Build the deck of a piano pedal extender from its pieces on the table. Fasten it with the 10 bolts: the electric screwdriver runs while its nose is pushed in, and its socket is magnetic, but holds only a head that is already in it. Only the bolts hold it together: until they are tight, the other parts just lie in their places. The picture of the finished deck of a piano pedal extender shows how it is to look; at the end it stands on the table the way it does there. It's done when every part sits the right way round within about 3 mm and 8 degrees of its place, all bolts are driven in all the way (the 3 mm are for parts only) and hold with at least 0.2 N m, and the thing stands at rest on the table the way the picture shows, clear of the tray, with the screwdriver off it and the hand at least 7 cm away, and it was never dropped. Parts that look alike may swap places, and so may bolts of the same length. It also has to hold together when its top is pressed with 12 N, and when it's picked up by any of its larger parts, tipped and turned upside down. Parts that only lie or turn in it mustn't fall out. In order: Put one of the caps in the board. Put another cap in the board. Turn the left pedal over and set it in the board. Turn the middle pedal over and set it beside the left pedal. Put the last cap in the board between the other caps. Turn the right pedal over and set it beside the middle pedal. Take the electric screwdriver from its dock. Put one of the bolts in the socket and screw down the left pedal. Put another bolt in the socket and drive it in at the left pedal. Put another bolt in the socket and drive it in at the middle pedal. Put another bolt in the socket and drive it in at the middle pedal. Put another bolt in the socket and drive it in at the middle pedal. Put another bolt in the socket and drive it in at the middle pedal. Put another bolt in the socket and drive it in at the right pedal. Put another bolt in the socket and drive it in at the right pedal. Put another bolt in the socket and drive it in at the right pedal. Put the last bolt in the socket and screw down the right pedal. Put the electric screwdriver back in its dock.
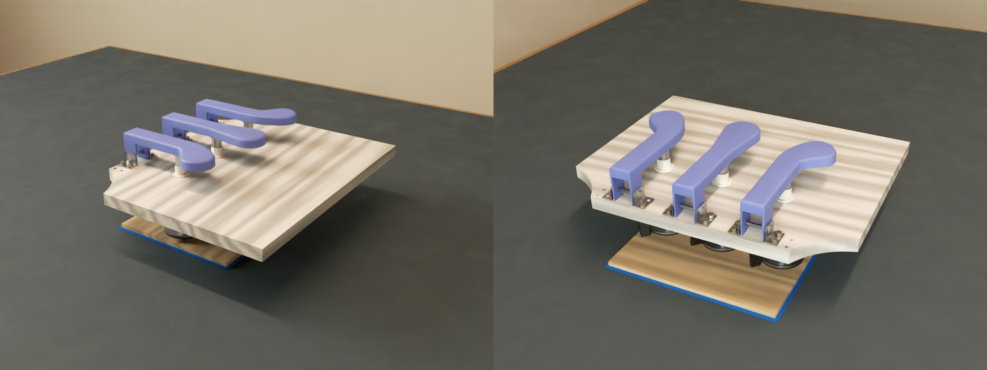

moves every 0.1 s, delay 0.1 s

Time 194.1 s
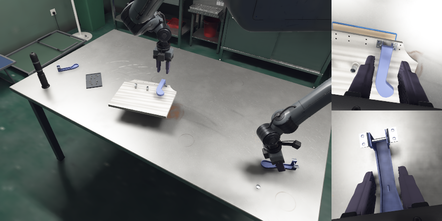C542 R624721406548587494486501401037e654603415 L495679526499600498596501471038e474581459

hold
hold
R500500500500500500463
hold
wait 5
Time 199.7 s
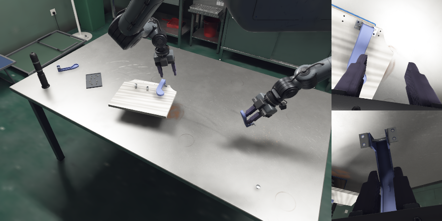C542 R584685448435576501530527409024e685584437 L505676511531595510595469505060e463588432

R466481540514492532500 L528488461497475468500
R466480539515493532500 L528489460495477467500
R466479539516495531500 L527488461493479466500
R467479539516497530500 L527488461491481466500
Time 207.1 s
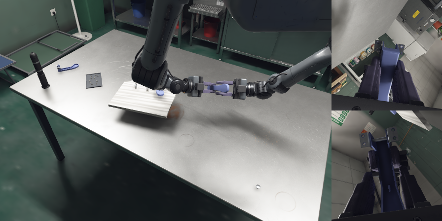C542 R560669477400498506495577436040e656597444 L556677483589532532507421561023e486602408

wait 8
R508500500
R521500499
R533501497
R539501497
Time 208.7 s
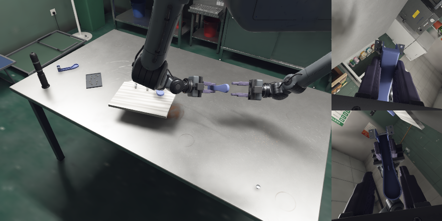C542 R579669476400499506495577436040e667594442 L556677483589532532507421561023e486602408

R501500500
hold
hold
hold
hold
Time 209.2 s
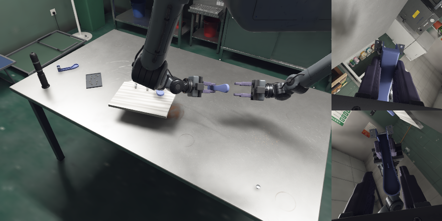C542 R581669476400498506495577436040e668593442 L556677483589532532507421561023e486602408

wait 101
R500501498498500499520 L500500501501501501500
R501505485487501494500 L500501507508505510500
R503511471474502488500 L501503513515509520500e496499500
R505515460465505484500 L501504516520514527500
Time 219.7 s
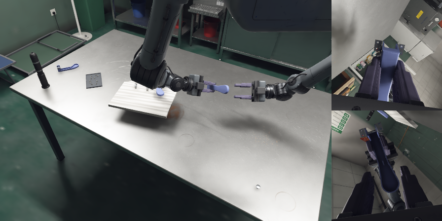C542 R581672470401509506500563422057e674591438 L556677487586542529523417550023e485601408

R505516456461507482500e529487478 L500505519523519531500
R505516453460510481500 L498504521523522532500
R506516454460514480500 L498504521521525531500
R507516452462518480500 L499504520518528530500
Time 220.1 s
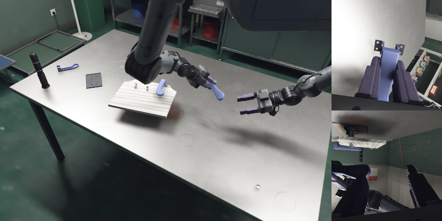C542 R583679451409540507496506400060e685587427 L556679496568570523571430506023e480600417

R507515453464520480500 L498504520516530530500e500495541
R507515454465523480500 L498503521514532529500
R507516454467526480500e501499472 L498503520511534528500
R507516453470529480500 L496502520507536527500
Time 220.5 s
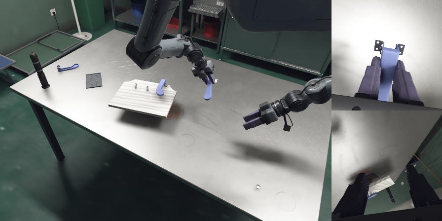C542 R586686431428569506457462418060e688585414 L555680505540590514584470454023e482596437

R507515453473531480500 L494502520504537526500
R508514453475533480500 L489501518501538525500
R509514453478535479500 L482501514499537523500e527482544
R509513453481537479500 L469500506497528517500
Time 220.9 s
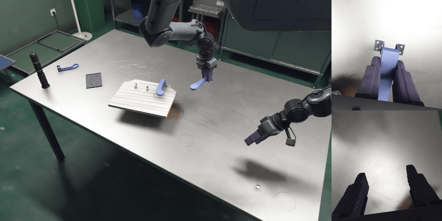C542 R590693410455589505415459468060e682587397 L552680514509600504550499413023e492589459

R509512453484538479500 L458500495497517510500
R508513452488539478500e464503458 L452499488498508505500
R508515454491538478500 L454499485
R507523462495531482500 L455499485
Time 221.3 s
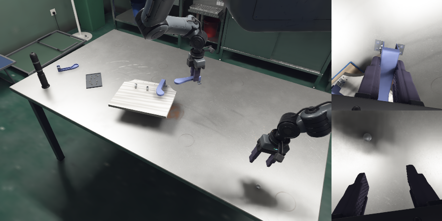C542 R594698391484599503404484522060e672588383 L535680511499600500535501406023e486586460

R505532474498523487500 L454499485e464496479
R503534488500512493500 L455500486
R501529496 L455501486
R501517500 L455500486
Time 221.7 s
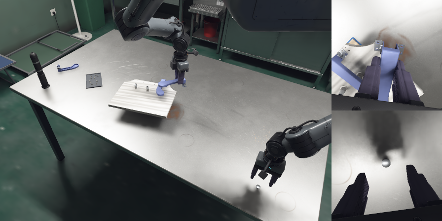C542 R596712381501600501413500549060e652592374 L512680503499600500535501406023e466583449

L455500485
L462500488
L472500491
L485500496
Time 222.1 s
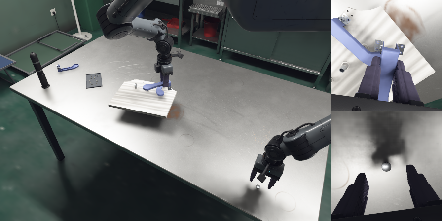C542 R596713381500600502413500549060e651592375 L496680498499600500535500406023e456578443

L495500499
hold
hold
hold
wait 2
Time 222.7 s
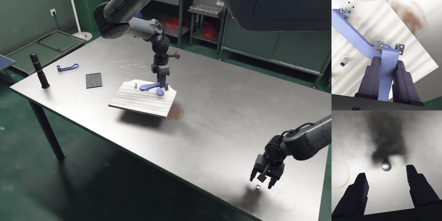C542 R596713381500600502413500549060e651592375 L495681498499600500535500406023e455577442

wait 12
R500500500500500500471
R500504500
R500511500
R499514500
R499512500
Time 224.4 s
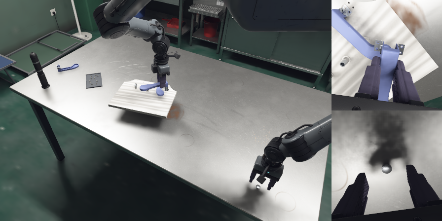C542 R596717381501600502413500549053e648593376 L494681498499600500535500406023e455577442

R499509500
R500509501
R500507500
R500503500
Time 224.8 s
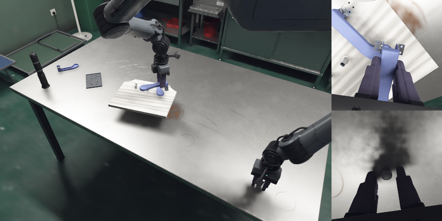C542 R596721381500600502413500549031e645595377 L494681498499600500535500406023e455577442

hold
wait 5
R500500500500500500469
hold
hold
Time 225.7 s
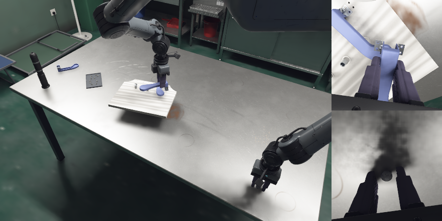C542 R596721381500600502413500549031e645595377 L495681498499600500535500406023e455577442

hold
hold
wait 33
R500497500
R500485501e513497497
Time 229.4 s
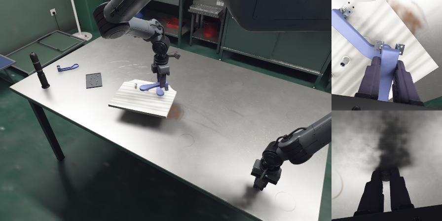C542 R596721381500600502413500549016e645595377 L495681498499600500535500406023e455577442

R500472500
R500463500
R499458500
R499457500e523488494
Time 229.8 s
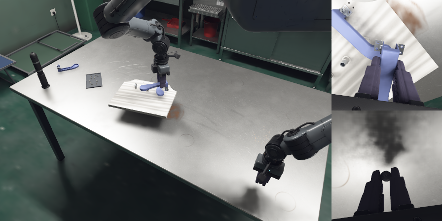C542 R596708381500600501413500549016e656590373 L495681498499600500535500406023e455577442

R500458500
R501457501
R501458500
R500465500
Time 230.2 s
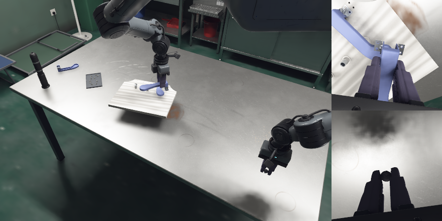C542 R596691381500600501413499549016e663586371 L495681498499600500535500406023e455577442

R500475500e505498500
R500488500
hold
R499499500
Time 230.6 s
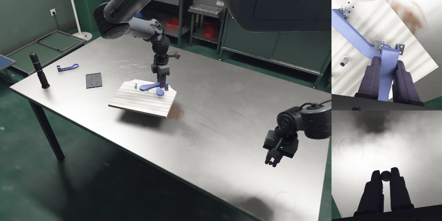C542 R596680381500600501413500549016e666584371 L495681498499600500535500406023e455577442

hold
hold
hold
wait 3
B502504500
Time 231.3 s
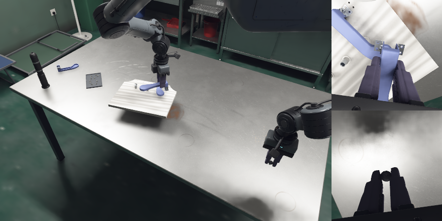C542 R596680381501600502413500549016e666584371 L494681498499600500535500406023e455577442

B507511500
B512519500
B517527500
B521535500
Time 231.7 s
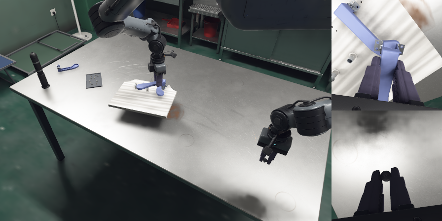C542 R589680385501600501413500549016e658584375 L487681502499600500535500406023e447577447

B524541500
B528547500
B531551500
B533554500
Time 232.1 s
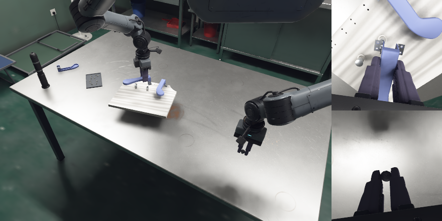C542 R571680395501600501413500549016e644584383 L469681512499600500535500406023e432577455

B534556500
B535558501
B535558501
B534556500
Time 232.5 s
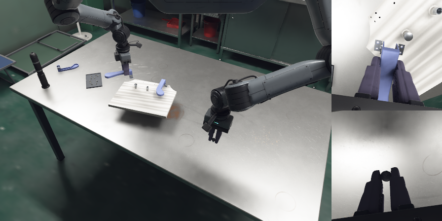C542 R545680409500600502413500549016e618584397 L443681526499600500535500406023e407577469

B532553500
B530549500
B527545500
B524539500
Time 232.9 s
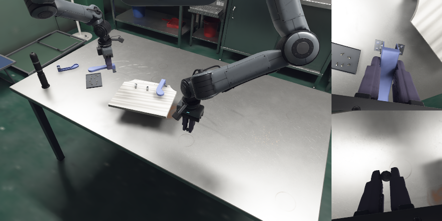C542 R519680424500600502413500549016e589584414 L417681541499600500535500406023e378577485

B520532500
B515525500
B510517500
B505509500
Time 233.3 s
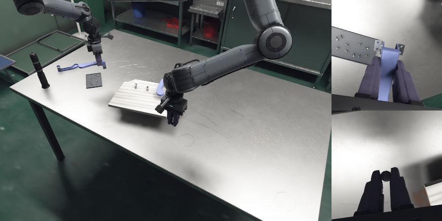C542 R507680430500600502413500549016e579584419 L406680547499600500535500406023e368577491

hold
hold
hold
hold
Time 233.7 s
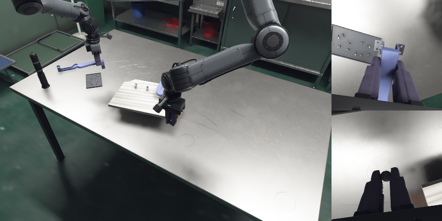C542 R507680430501600501413500549016e577584421 L405681547499600500535500406023e365577492

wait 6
L500500500
hold
hold
hold
hold
hold
R498500506500497500500
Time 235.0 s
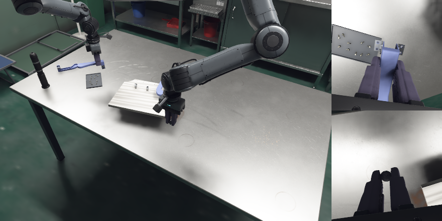C542 R506680431501600502413500549016e576584421 L405681547499600500535500406023e365577492

R493500519500492500500
R487500533500487500500
R484500541500483500500
R484500545500481500500e491520529
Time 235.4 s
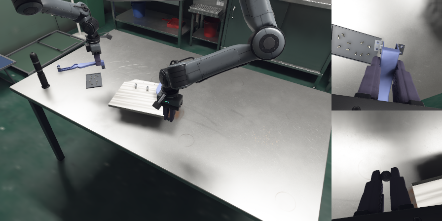C542 R504680438500600502408500539016e575587424 L405681547499600500535500406023e365577492

R483500545500481500500
R483500545500482500500
R483499545500482500500
R484500545500481500500
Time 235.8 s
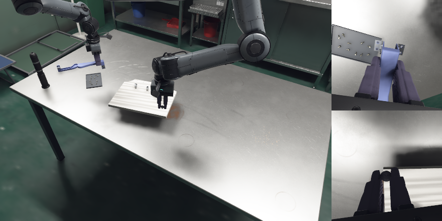C542 R495680461500600502400500507016e569597440 L405681547499600500535500406023e365578492

R484500545500481500500
R483499545500481500500
R483499545500481500500
R483500545500482500500
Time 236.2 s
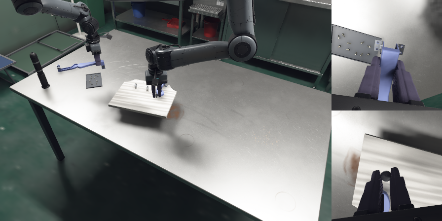C542 R488680479500600502402500481016e565601448 L405681547499600500535500406023e365578492

R483500545500482500500
R483500545500481500500
R484500544500481500500
R485503541500483500500
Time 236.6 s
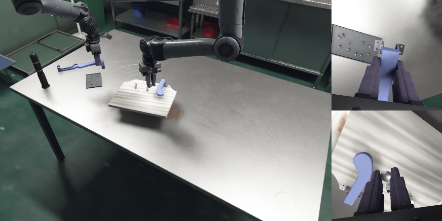C542 R479680502500600501413500451016e552604457 L405681547499600500535500406023e365578492

R486508535500485500500
R490515525500489501500
R496521512
R500520502
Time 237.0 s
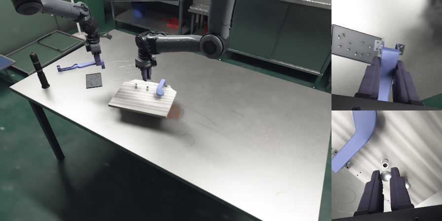C542 R474685515499600501424500435016e543605461 L405681548499600500535500406023e365578492

R500510500
hold
hold
hold
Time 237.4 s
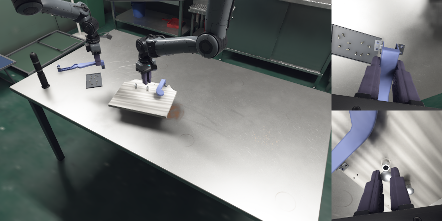C542 R474689515499600501424500435016e542605462 L405681547499600500535500406023e365578492

hold
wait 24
R500504500
R500511501
R500513501
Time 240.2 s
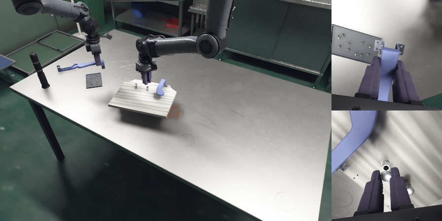C542 R474689515499600501424500435016e542605462 L405681547499600500535500406023e365578492

R499510501
R499506501
R500503501
R500502500
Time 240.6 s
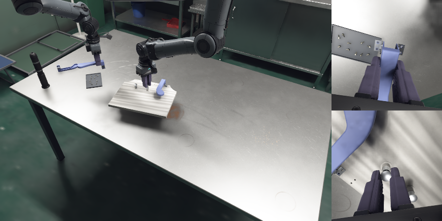C542 R474694515499600501424500435016e540605462 L405681547499600500535500406023e365578492

hold
hold
R500501500
hold
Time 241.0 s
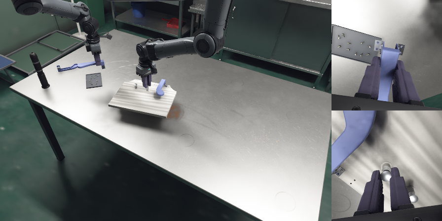C542 R474694516499600501424500435016e539605462 L405681547499600500535500406023e365578492

R500501500
hold
R500501500
hold
hold
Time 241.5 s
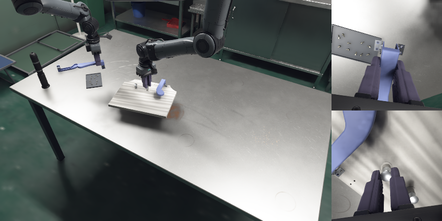C542 R474695516499600501424500435016e539605463 L405681547499600500535500406023e365578492

hold
hold
hold
R500501500
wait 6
R500501500
R500502500
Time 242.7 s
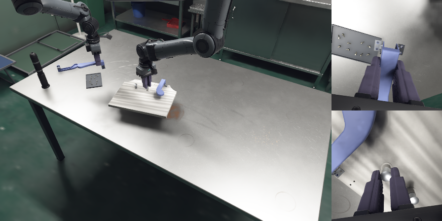C542 R474695516499600501424500435016e539605463 L405681547499600500535500406023e365578492

R500502500
R500502500
R500502500
hold
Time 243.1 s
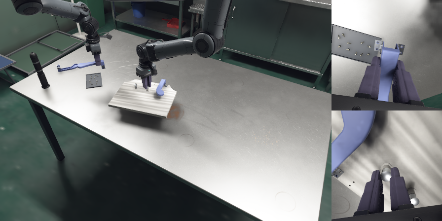C542 R474696516499600501424500435016e539605463 L405681547499600500535500406023e365578492

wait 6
R500501500500499500514
R500501500500499500511
hold
hold
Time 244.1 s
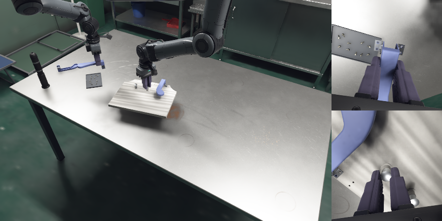C542 R474697516499600501425500434025e539605463 L405681547499600500535500406023e365578492

hold
hold
hold
hold
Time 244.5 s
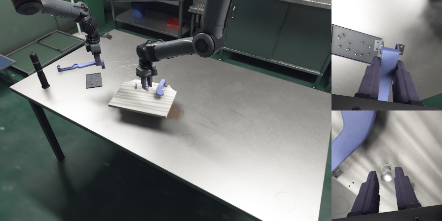C542 R474697516499600501425500434027e539605463 L405681547499600500535500406023e365578492

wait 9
R500498500
R500487499
R500474499
R500465500
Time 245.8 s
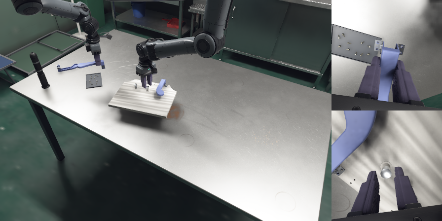C542 R474693515499600501425500434027e540605462 L405681547499600500535500406023e365578492

R500461501
R500466501
R500475501
R499486501
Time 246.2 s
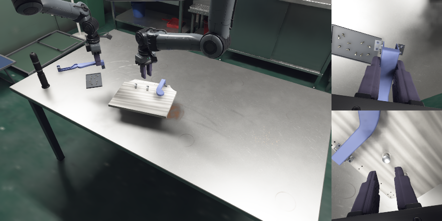C542 R474677515499600501425500434027e545605462 L405681547499600500535500406023e365578492

hold
hold
hold
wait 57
R501500500500501500500 L501499500
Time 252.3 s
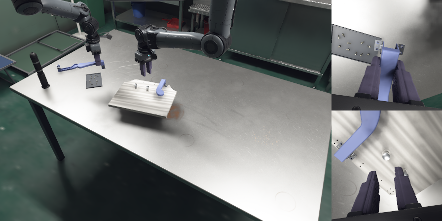C542 R474675516499600501425500434027e546605462 L405681547499600500535500406023e365578492

R512501505501507498500 L512499497500496500500
R526502512503514497500 L526498493500491500500
R537502518505519496500 L539498489500487500500
R542502521505523496500 L543497488500485500500
